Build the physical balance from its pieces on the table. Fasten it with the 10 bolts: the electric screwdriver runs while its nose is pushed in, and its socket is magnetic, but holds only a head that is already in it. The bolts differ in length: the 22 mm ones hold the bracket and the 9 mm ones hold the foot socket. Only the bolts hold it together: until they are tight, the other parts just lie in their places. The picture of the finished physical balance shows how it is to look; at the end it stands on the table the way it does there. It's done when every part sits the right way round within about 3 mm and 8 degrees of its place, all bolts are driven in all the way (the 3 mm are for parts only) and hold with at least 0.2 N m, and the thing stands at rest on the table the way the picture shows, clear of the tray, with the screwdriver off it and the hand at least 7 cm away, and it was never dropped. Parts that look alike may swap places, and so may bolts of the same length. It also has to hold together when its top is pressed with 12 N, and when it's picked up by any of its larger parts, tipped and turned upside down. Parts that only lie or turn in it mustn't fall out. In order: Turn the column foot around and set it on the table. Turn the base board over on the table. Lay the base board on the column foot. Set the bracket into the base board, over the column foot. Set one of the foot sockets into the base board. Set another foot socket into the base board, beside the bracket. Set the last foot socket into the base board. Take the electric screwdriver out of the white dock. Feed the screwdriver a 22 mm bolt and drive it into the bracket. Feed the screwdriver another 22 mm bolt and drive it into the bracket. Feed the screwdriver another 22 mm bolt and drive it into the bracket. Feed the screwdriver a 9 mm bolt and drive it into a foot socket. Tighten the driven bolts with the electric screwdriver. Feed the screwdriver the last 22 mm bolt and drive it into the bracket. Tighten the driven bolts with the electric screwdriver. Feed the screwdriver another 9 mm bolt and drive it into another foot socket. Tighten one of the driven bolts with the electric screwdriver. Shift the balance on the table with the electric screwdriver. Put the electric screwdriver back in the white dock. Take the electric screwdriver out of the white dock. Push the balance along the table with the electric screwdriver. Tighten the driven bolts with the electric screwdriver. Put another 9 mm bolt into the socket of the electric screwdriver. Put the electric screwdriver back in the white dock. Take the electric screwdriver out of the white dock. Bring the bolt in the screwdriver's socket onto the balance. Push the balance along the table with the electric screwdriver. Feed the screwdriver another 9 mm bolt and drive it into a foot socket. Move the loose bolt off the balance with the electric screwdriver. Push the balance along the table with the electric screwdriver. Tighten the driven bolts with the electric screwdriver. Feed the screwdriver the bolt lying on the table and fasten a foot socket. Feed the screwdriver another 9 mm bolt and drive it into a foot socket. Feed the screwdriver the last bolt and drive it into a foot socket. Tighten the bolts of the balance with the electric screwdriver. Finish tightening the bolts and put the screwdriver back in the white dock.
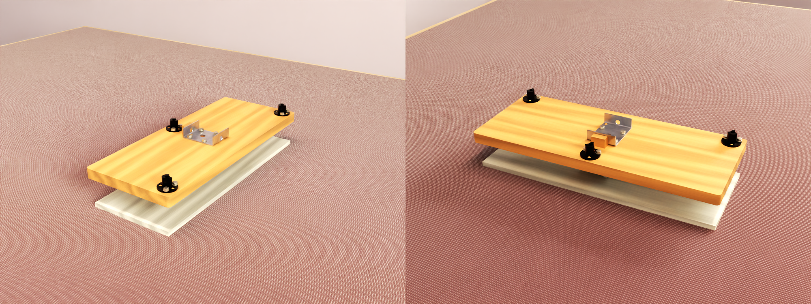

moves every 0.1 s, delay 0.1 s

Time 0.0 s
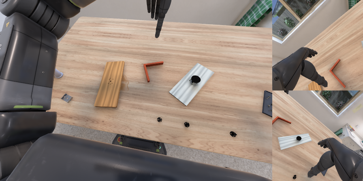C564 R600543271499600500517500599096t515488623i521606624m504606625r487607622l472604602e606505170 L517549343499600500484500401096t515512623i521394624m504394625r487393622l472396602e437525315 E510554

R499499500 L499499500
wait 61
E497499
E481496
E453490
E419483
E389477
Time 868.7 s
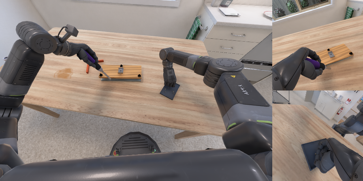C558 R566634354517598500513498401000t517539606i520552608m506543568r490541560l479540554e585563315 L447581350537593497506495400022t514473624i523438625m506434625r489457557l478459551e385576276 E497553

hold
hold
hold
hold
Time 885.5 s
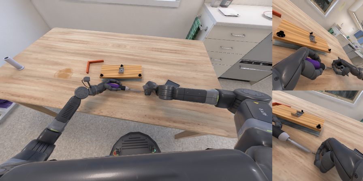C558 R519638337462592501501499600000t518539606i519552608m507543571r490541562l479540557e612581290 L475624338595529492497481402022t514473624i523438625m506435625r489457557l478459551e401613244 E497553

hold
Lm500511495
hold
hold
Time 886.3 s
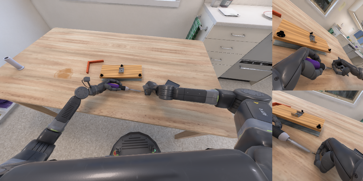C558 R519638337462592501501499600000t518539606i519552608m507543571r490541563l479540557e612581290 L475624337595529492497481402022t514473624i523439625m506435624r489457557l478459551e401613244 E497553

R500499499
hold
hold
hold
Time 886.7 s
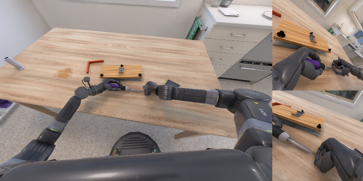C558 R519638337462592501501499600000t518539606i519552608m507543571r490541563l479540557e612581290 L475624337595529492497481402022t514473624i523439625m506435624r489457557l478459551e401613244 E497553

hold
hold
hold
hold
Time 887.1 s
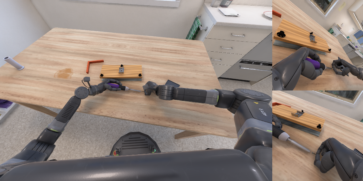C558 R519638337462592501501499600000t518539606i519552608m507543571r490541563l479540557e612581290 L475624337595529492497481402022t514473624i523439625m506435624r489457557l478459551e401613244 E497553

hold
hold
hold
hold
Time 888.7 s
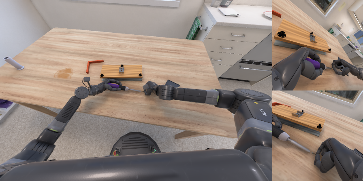C558 R519638337462592501501499600000t518539606i519552608m507543571r490541563l479540557e612581290 L475624337595529492497481402022t514473624i523439625m506435624r489457557l478459551e401613244 E497553

Lt501477493
hold
hold
hold
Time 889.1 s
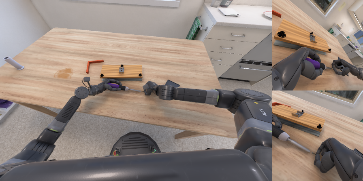C558 R519638337462592501501499600000t518539606i519552608m507543571r490541563l479540557e612581290 L475624337595529492497481402022t514474624i523439625m506435624r489457557l478459551e401613244 E497553

hold
Rt500501500i500499500
Rt500499500i500501500
Rt500498500i500502500
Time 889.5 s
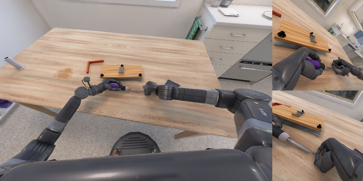C558 R519638337462592501501499600000t518539606i519552608m507543571r490541563l479540557e612581290 L475624337595529492497481402022t514474624i523439625m506435624r489457557l478459551e401613244 E497553

Rt500497500i500502500
Rt500495500i499507500m500500501r500500501l500500501
Rt500497500m500500502r500500502l500500502
hold
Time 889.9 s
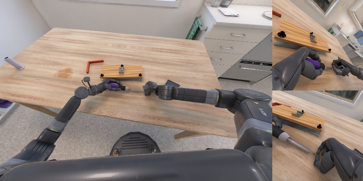C558 R519638337462592501501499600000t517536606i519555608m507544571r490541564l479540557e612581290 L475624337595529492497481402022t514474624i523439625m506435624r489457557l478459551e401613244 E497553

Rm500500502r500499502l500499502
hold
hold
hold
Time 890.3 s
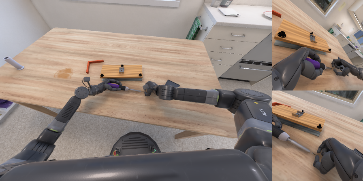C558 R519638337462592501501499600002t517534606i518560608m507544574r490540566l478539559e612581290 L475624337595529492497481402022t514474624i523439625m506435624r489457557l478459551e401613244 E497553

hold
hold
hold
hold
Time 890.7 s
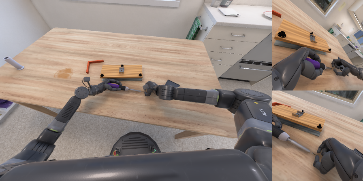C558 R519638337462592501501499600003t517534606i518560608m507544574r490540566l478539560e612581290 L475624337595529492497481402022t514474624i523439625m506435624r489457557l478459551e401613244 E497553

L500498500
R501496500 L500495500
R501493500 L498492500500501501500
R502489500 L495489500
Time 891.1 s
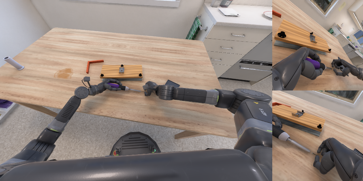C558 R519638337462592501501499600003t517534606i518560608m507544574r490540566l478539560e612581290 L475624338595530492497481402022t514474624i523439625m506435624r489457557l478459551e401613244 E497553

R502488499 L490488500
R501488499 L483489500
R501491499 L479492500
L480495500
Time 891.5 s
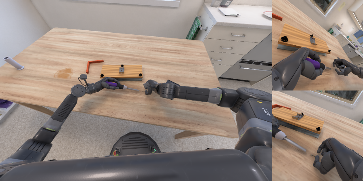C558 R520634337462592502501499600003t517534606i518560608m507544574r490540566l478539560e613579290 L472620338595530491497481402022t514473624i523439625m506435624r489457557l478459551e399611244 E497553

L486496500
L492497499
hold
hold
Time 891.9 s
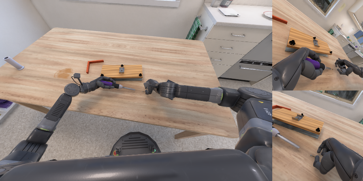C558 R520633337462592501501499600003t517534606i518560608m507544574r490540566l478539560e614578290 L465619338595530491497481402022t514473624i523439625m506435624r489457557l478459551e396609243 E497553

hold
hold
hold
hold
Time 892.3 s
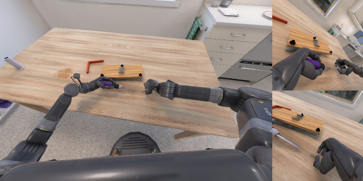C558 R520633337462592501501499600003t517534606i518560608m507544574r490540566l478539560e614578290 L465619338595530491497481402022t514473624i523439625m506435624r489457557l478459551e396609243 E497553

hold
hold
R500498499500499498500
R500496499500499496500
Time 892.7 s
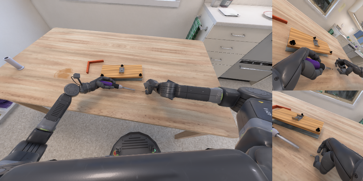C558 R520633337462593501501499600003t517534606i518560608m507544574r490540566l478539560e613578290 L465619338595530491497481402022t514473624i523439625m506435624r489457557l478459551e396609243 E497553

R500494500501498493500
R500494500501497491500e492492512
R499494500501497490500 Lt502476492
R499494499500497490500
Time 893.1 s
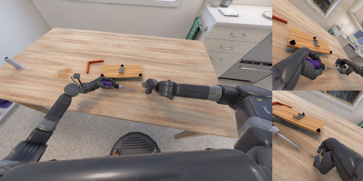C558 R520631337472596501498498600003t517534606i518560608m507544574r490540566l478539560e611576294 L465619338595530491496481402022t514473624i523439625m506435624r489457557l478459551e396609243 E497553

R500495499500497492500
R501495499500498494500
hold
hold
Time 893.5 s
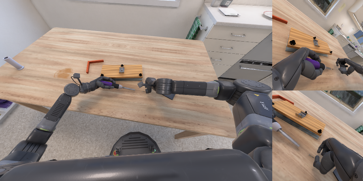C558 R520630337481598501495498600003t517534606i518560608m507544574r490540566l478539560e609574297 L465619338595530491496481402022t514473624i523439625m506435624r489457557l478459551e396609243 E497553

R500499499
hold
hold
hold
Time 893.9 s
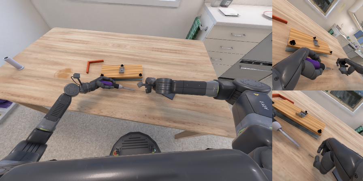C558 R520630337482598501495498600003t517534606i518560608m507544574r490540566l478539560e608574297 L465619338595530491497481402022t514473624i523439625m506435624r489457557l478459551e396609243 E497553

hold
hold
hold
hold
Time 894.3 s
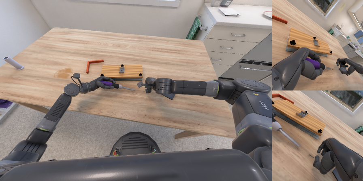C558 R520630337482598501495498600003t517534606i518560608m507544574r490540566l478539560e608574297 L465619338595530491497481402022t514473624i523439625m506435624r489457557l478459551e396609243 E497553

hold
hold
hold
hold
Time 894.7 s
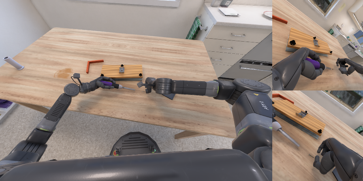C558 R520630337482598501495498600003t517534606i518560608m507544574r490540566l478539560e608574297 L465619338595530491497481402022t514473624i523439625m506435624r489457557l478459551e396609243 E497553

hold
R500500499
R498501499
R495504499500502500500
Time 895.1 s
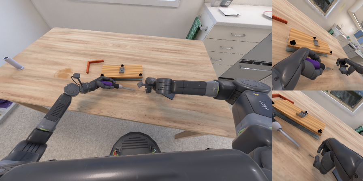C558 R520630337482598501495498600003t517534606i518560608m507544574r490540566l478539560e608574297 L465619338595530491497481402022t514473624i523439625m506435624r489457557l478459551e396609243 E497553

R492509498500504500500
R490513497500505500500
R491514497500504500500
R493513498501503500500
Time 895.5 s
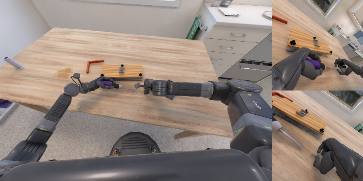C558 R518633336482598501499499600003t517534606i518560608m507544574r490540566l478539560e605578298 L465619338595530491497481402022t514473624i523439625m506435624r489457557l478459551e396609243 E497553

R497510499
R499505499 Lm500511496
R501501499500500500500
hold
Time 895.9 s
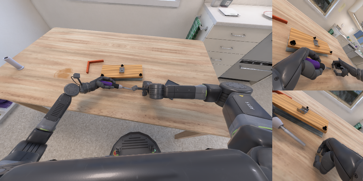C558 R516638336482598502502498600003t517534606i518560608m507544574r490540566l478539560e602581298 L465619338595530491496481402022t514473624i523439625m506435624r489457557l478459551e396609243 E497553

hold
hold
hold
hold
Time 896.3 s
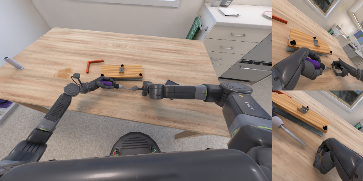C558 R516638336482598502502498600003t517534606i518560608m507544574r490540566l478539560e602581298 L465619338595530491497481402022t514473624i523439625m506435625r489457557l478459551e396609243 E497553

R500500500 Lt503476492
hold
hold
R501501499
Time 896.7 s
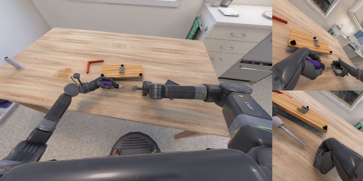C558 R516638336482598502502498600003t517534606i518560608m507544574r490540566l478539560e602581298 L465619338595530491497481402022t515473624i523439625m506435625r489457557l478459551e396609243 E497553

hold
R501501499
R501501500
hold
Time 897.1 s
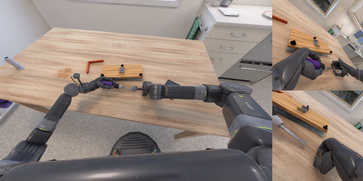C558 R516639336482598502502498600002t517534606i518560608m507544574r490540566l478539560e602581298 L465619338595530491496481402022t515473624i523439625m506435625r489457557l478459551e396609243 E497553

R500499499t500501501
hold
hold
hold
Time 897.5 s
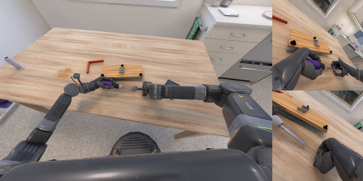C558 R516639336482598502502498600002t517535606i518560608m507544574r490540566l478539560e602581298 L465619338595530491497481402022t515473624i523439625m506435625r489457557l478459551e396609243 E497553

hold
hold
hold
R501501500
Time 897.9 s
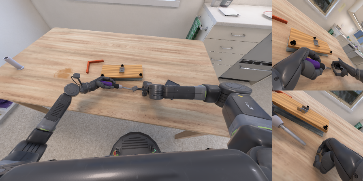C558 R516639336482598502502498600002t517535607i518560608m507544574r490540566l478539560e602581298 L465619338595530491496481402022t515473624i523439625m506435625r489457557l478459551e396609243 E497553

R501502500i500498500
Rt500504500i500495500 Li499510497
Ri501495500
Ri501495500
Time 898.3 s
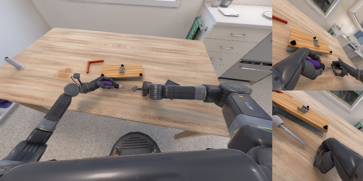C558 R516639336482598502502498600000t517535606i518558608m507544574r490540566l478539560e602582298 L465619338595530491496481402022t515473624i523439625m506435625r489457557l478459551e396609243 E497553

Ri501495500
Rt500502500
Rt500498500i500499500
Rt500500499i500498498m500500499r500500498l501501499
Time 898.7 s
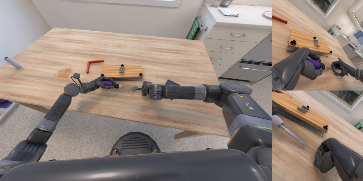C558 R516639336482598502502498600000t517538606i519553608m507544574r490540566l478539560e602582298 L465619338595530491497481402021t515473624i524439625m506435625r489457557l478459551e396609243 E497553

Rt500501498m500500497r500500497l501500497
R501499499t500503499i500497499l501500497
R501495499m500500497r500500497
R500491499m500500497r500500497l500500498
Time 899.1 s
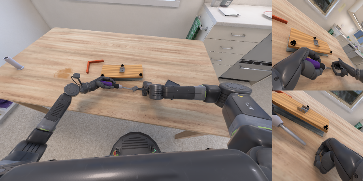C558 R516639336482598502502498600000t518537605i519551607m507544572r490540564l479539557e602582298 L465619338595530491496481402021t515473624i524439625m506435625r489457557l478459551e396609243 E497553

R500489500t500503500m500500497
R501490500m500500497r500501498l500501498
R501491499i501497498
Rt501503499r499501499
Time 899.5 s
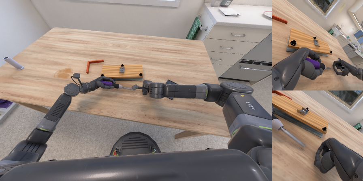C558 R516635336482598502502498600000t517538606i519551608m507544567r491540560l479540555e602580299 L465619338595530491496481402021t515473624i524439625m506435625r489457557l478459551e396609243 E497553

R500496499r499501499l500501499
hold
hold
Ri500497498
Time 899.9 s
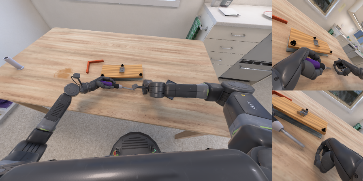C558 R516634336482598502502498600000t518539606i520551608m507544567r490541559l479541554e602580299 L465619338595530491497481402021t515473624i524439625m506435625r489457557l478459551e396609243 E497553

hold
hold
hold
hold
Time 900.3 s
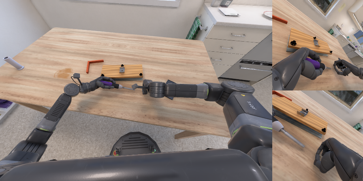C558 R516634336482598502502498600000t518539606i519551608m507544567r490541559l479541554e602580299 L465619338595530491497481402021t515473624i524439625m506435625r489457557l478459551e396609243 E497553

hold
hold
hold
hold
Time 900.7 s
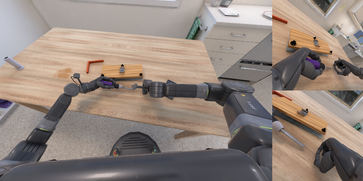C558 R516634336482598502502498600000t518539606i519551608m507544567r490541559l479541554e602580299 L465619338595530491497481402021t515473624i524439625m506435625r489457557l478459551e396609243 E497553

hold
hold
hold
hold
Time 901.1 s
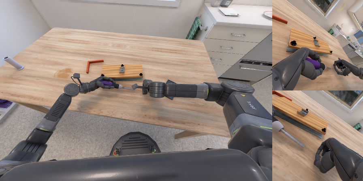C558 R516634336482598502502498600000t518539606i519551608m507544567r490541559l479541554e602580299 L465619338595530491496481402021t515473624i524439625m506435625r489457557l478459551e396609243 E497553

R500500500500500502500 L502499499
R500502500500500504500 L505500499
R501504500500500507500 L508501499
R501505500500500509500 L511502499
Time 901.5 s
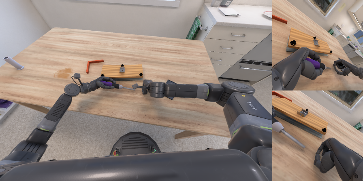C558 R516635336479598502502498600000t518539606i519551608m507544567r490541559l479541554e604581297 L467620338595530491496481402021t515473624i524439625m506435625r489457557l478459551e397610243 E497553

R501505500501500511500 L514503499
R501505500501500510500 L515504498500499500500
R500504499500500508500 L514503498t503476492i497510496
R500503499500500506500 L512503499
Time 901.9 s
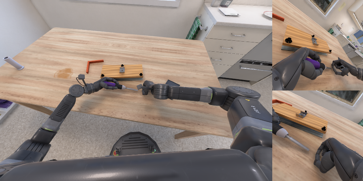C558 R515637337467594502502498600000t518539606i519551608m507544567r490541559l479541554e608582293 L471621338595530491497481402021t515473624i524439625m506435625r489457557l478459551e399611244 E497553

L508501500
L505501499
Li499510497
R501498499 L501499499
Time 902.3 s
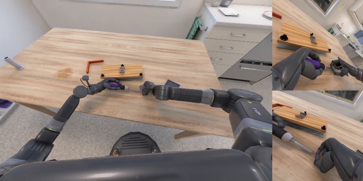C558 R515638337462592502502498600000t518539606i519551608m507544567r490541559l479541554e609583292 L475623337595530492497481402022t515473624i522438625m506435625r489457556l478459551e400612244 E497553

hold
Rt500502498
hold
hold
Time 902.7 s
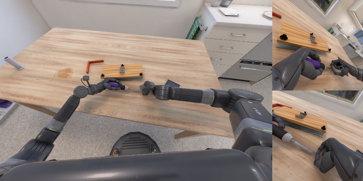C558 R515638337462592502502498600000t518538606i519551608m507544567r490541559l479541554e609583291 L475623337595530492497481402022t515473624i523438625m506435625r489457556l478459551e400612244 E497553

Rt500503499
hold
hold
hold
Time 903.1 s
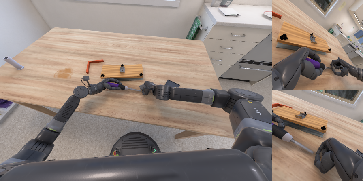C558 R515638337462592502502498600000t518538606i519551608m507544567r490541559l479541554e609583291 L475623337595530492497481402022t515473624i523438625m506435625r489457556l478459551e401612244 E497553

hold
hold
hold
hold
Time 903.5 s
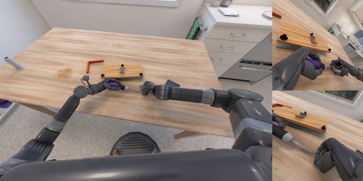C558 R515638337462592502502498600000t518538606i519551608m507544567r490541559l479541554e609583291 L475623337595530492497481402022t515473624i523438625m506435625r489457556l478459551e400612244 E497553

hold
R500500499 L501499499
R500501499 L501500499t502476492
L501501499
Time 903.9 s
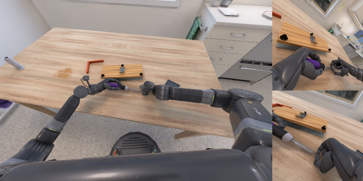C558 R515638337462592502502498600000t518538606i519551608m507544567r490541559l479541554e609583291 L475623337595530492497481402022t515473624i523438625m506435625r489457556l478459551e400612244 E497553

R500501500 L501501499
L501501499
R500500499
L500500500
